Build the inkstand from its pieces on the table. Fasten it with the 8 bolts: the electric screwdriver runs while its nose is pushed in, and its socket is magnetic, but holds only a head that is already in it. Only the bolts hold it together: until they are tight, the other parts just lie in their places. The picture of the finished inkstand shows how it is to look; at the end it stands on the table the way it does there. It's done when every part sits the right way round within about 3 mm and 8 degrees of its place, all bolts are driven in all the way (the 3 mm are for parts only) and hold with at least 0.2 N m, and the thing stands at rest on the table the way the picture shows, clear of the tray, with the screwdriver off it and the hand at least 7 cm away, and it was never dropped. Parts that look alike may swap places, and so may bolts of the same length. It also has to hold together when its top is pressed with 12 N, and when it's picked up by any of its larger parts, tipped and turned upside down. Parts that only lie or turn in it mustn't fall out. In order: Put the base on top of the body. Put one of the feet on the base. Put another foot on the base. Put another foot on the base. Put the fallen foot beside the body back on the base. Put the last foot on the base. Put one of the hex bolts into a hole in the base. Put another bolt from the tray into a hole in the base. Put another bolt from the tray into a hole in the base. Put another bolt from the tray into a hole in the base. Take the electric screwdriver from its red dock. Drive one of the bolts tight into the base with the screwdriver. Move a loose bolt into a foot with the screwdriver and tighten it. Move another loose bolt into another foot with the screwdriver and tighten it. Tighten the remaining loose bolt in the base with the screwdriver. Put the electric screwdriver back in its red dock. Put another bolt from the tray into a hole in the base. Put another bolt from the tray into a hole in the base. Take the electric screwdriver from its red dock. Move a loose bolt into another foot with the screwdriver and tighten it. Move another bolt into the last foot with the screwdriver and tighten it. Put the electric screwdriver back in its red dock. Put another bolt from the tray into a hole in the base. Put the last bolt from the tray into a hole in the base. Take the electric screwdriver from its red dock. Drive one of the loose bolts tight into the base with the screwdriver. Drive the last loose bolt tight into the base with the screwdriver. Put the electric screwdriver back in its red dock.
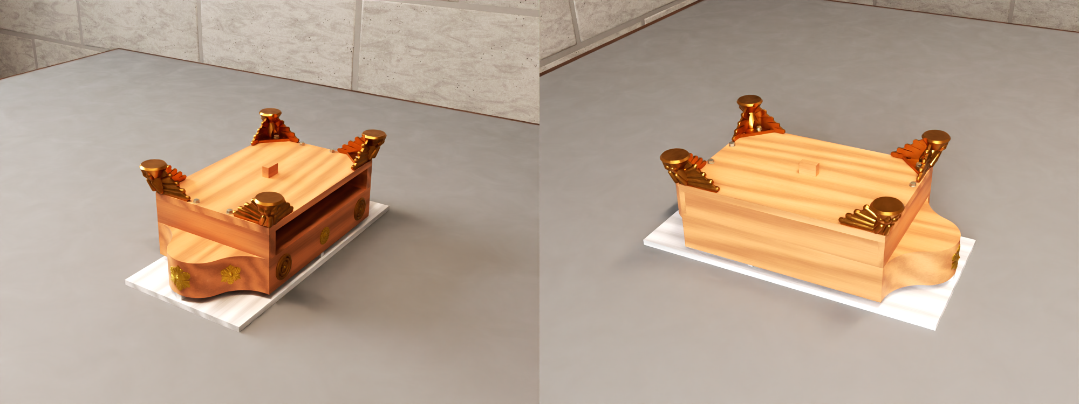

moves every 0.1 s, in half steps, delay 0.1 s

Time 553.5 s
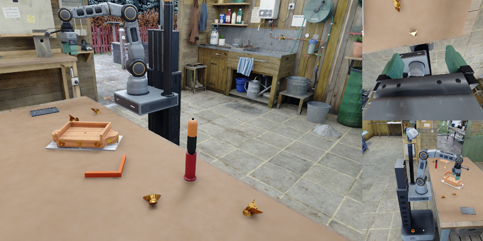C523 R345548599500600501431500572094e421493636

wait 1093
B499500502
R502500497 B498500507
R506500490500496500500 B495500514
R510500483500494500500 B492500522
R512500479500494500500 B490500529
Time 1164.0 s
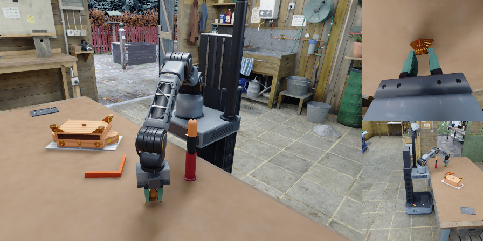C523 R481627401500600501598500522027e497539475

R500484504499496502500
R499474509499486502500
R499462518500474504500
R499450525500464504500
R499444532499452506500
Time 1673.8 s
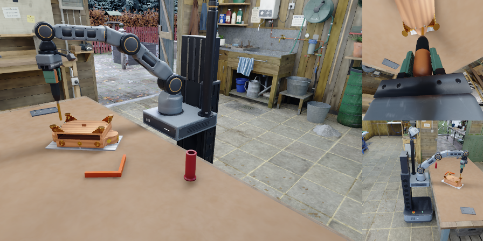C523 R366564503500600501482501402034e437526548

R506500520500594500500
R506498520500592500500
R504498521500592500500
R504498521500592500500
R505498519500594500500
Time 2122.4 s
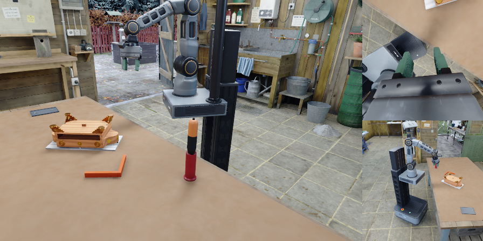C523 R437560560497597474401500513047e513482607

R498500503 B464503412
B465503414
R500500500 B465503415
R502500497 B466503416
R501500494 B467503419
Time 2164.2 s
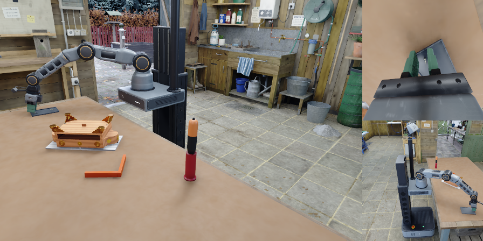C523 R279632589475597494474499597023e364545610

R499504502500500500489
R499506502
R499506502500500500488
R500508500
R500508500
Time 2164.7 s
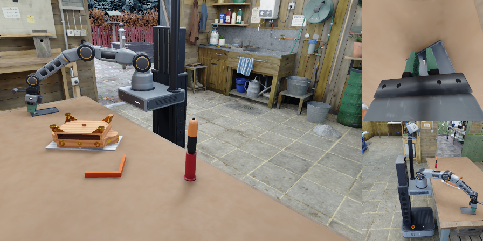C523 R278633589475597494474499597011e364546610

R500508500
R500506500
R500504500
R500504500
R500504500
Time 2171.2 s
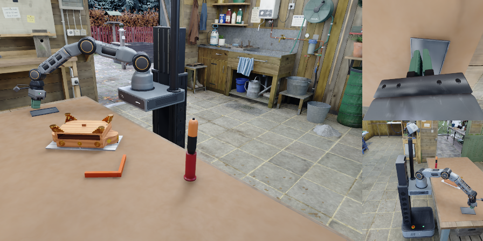C523 R286627590487597479415500553006e365537614

R522502502500432500500
R522506502500432500500
R524508503500434500500
R524510503500436500500
R524516503500438500500
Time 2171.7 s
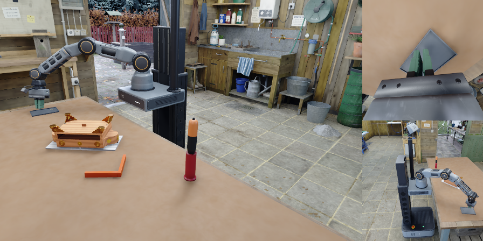C523 R292628590501597475400500496006e364539615

R522520502500444500500
R517518503500454500500
R511516502500466500500
R506518501500478500500
R503514499500488500500
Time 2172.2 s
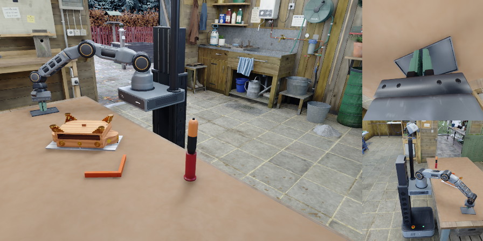C523 R296633591511597477409500460006e363543615

R503508499
hold
R500502500
hold
hold
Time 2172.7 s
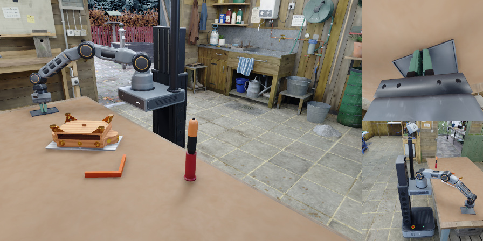C523 R296634591511597477409500458006e363544615

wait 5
R500502500
R500504500
R500506500
R500506500
R500504500
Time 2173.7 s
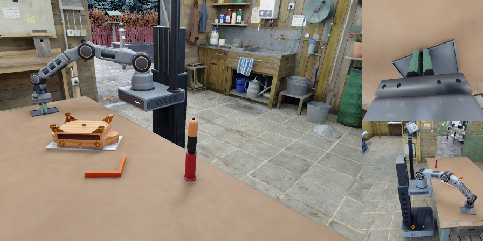C523 R296635591511597477409500458006e363545615

R500504500
hold
hold
R500500500
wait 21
R500500500500500500514
R500500500500500500505
hold
hold
hold
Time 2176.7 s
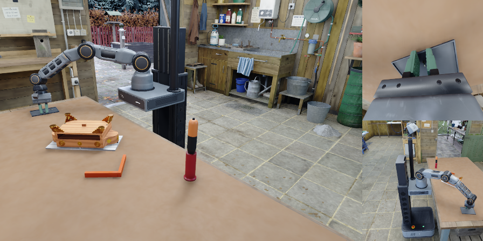C523 R296635591511597477409500458017e363545615

hold
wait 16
R500496500
R499492502502500501500
R497490501503500502504
R498490503513500506500
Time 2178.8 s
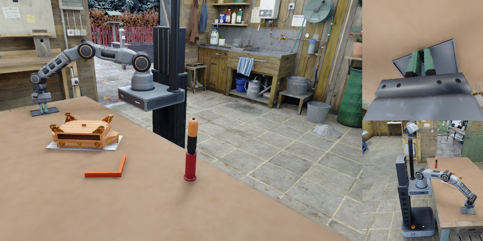C523 R296634591510597478409500458011e363544615

R499492506523500509503
R499496509534500513500
R498500511544502517500
R497500510549502520500
R497496510550500521504
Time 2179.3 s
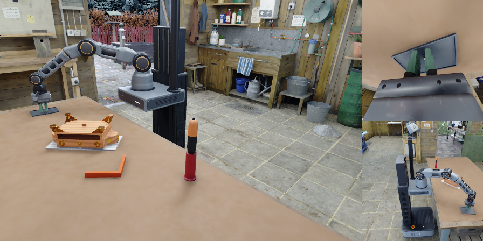C523 R295633594498600509409502459014e366539608

R497496510550500521500
R497496510550500521505
R497496510552500522500
R497496510551500524500
R497494510551500524500
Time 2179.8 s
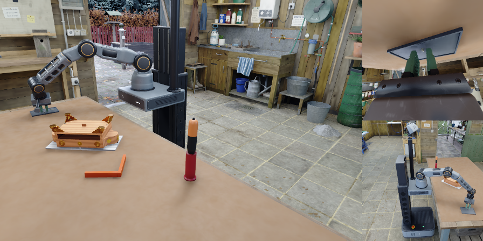C523 R294631596479584551409502459019e369542598

R497494510549500523504
R496492507548500522500
R497490505541500520500
R499492502531500514500
R499494502520500510500
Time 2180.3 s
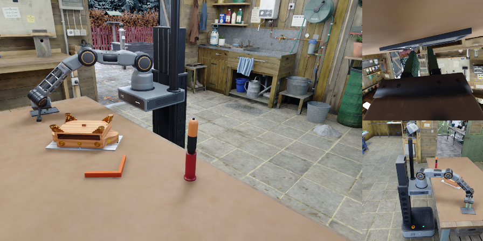C523 R293629597466554577409501460023e370552591

R499498502511500504500
hold
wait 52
R500500500500500500496
R501502498
R501502498500500500489
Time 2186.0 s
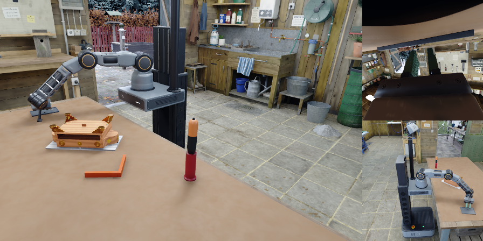C523 R293629598465549580409501460023e370554591

R501504498
R501506498500500500487
R502506497
R501506498
R500504500
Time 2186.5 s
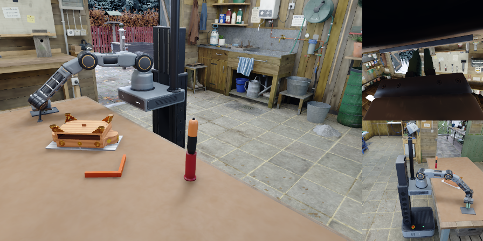C523 R293630597465549580409501460010e370555590

R500504500
R498504499
R500506500
R500506500
R500506500
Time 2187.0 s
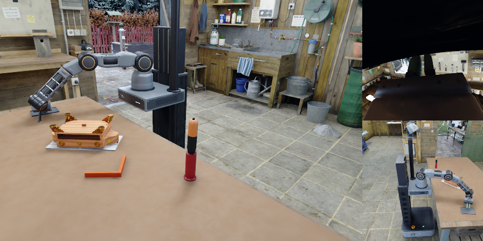C523 R293632597465549580409501460010e370556590

R500504500
hold
R500502500
hold
hold
hold
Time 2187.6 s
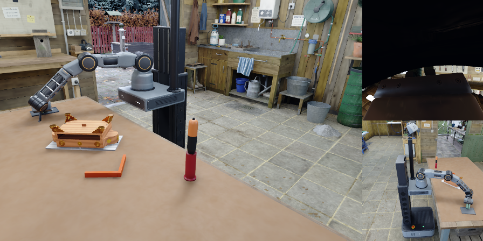C523 R293632597465549580409501460010e370557590

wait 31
R500502500500500500490
hold
hold
hold
hold
hold
hold
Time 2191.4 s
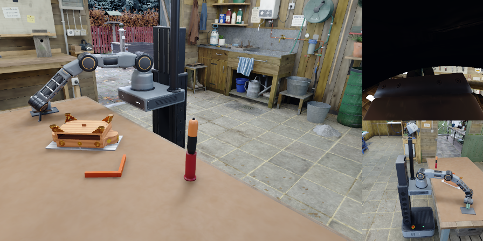C523 R293632597465549580409500460006e370557590

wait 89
R502500501
R502494501
R502486497498500499500
R507478488495498497500
R515470474491496492500
R529462456486494489500
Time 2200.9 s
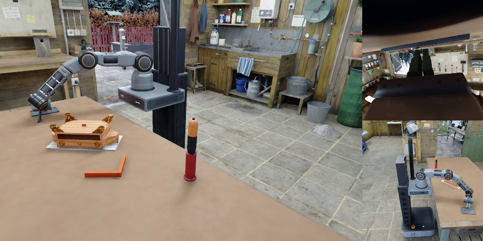C523 R295628595465553577409501458006e371551589

R542460439480494483500
R555462424473492479500
R563464412469490474500
R568466406467488473500
R570468402467488473500
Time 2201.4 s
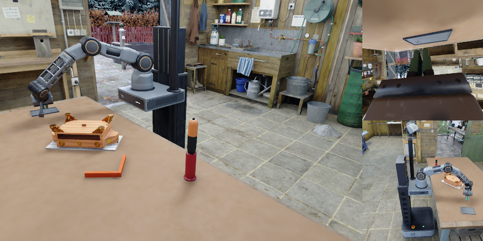C523 R309619575471575560414507450006e379532585

R570470402467488473500
R569470401465488472500
R569472401465488472500
R570474400465488472500
R572476396465488472500
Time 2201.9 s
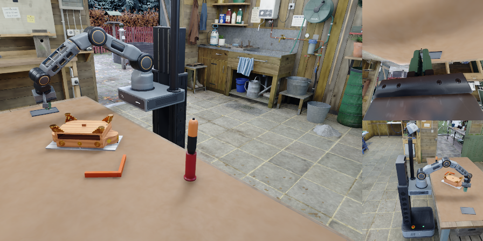C523 R327611550486594533422511438006e388521582

R571476398465488472500
R571478398465488472500
R574480397463488473500
R574484397463486473500
R572484399465486472500
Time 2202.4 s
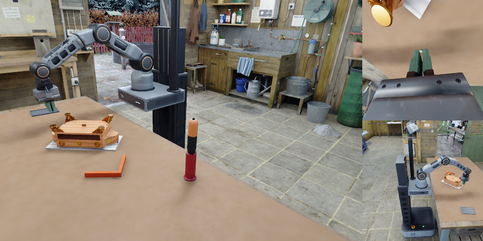C523 R346606524508600502432507427006e394519579

R570488402467488473500
R562494413470490477500
R549502429475492480500
R534514451480494486500
R522526471487496490500
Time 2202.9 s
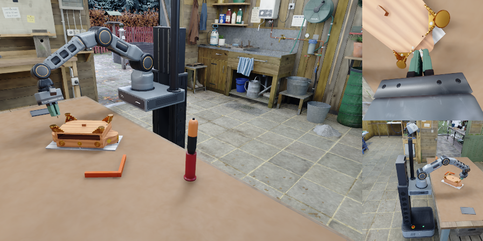C523 R361605504527594481440501420006e396523574

R511530486
R503530495
R501524498
R500518500
R499510502
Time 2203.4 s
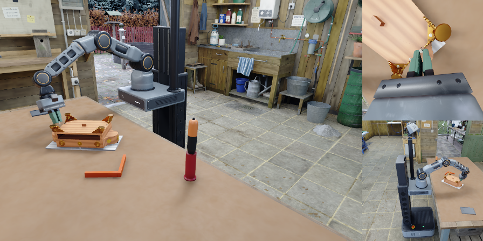C523 R363612502529593479440501420006e395527572

hold
hold
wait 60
R500502500
R502506501
R502508501
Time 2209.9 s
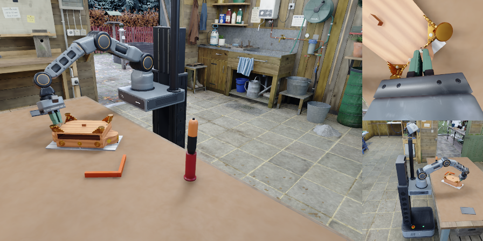C523 R362613502529593479440501420006e395528572

R502510501
R502508501
R502506501
R500504500
R500506500
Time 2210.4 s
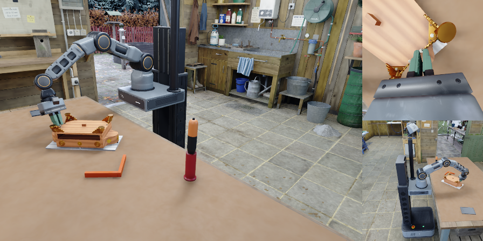C523 R363615502529593479440501420006e395528572

hold
R500504500
hold
hold
hold
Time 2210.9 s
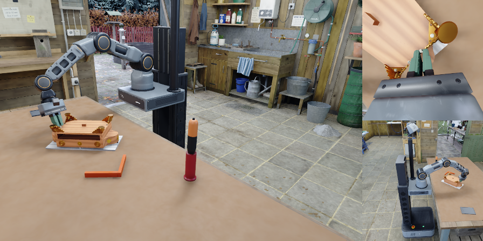C523 R363616502529593479440501420006e394529572

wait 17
R500500500500500500514
R500500500500500500505
hold
hold
hold
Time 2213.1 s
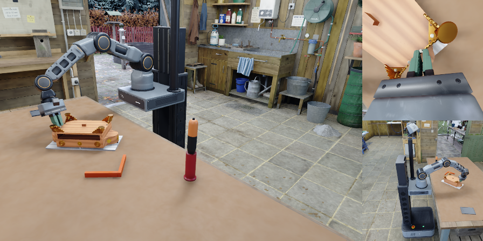C523 R363616502529593479440501420011e394529572

hold
hold
hold
hold
hold
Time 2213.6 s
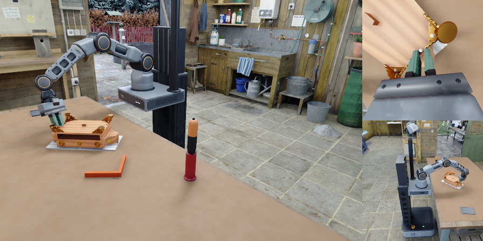C523 R363616502529593479440501420011e394529572

hold
hold
hold
hold
hold
